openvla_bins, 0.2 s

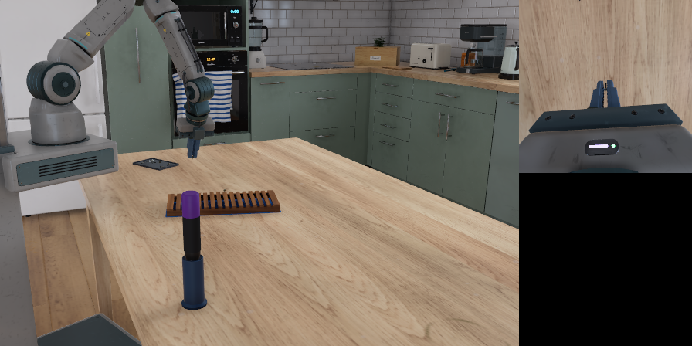R -214 -63 1760, -16 83 54, 91 -9 41, 6. Base. Camera 513, 0 -96 -27

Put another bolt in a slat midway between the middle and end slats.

142 140 98 107 144 125 0 128 128 128
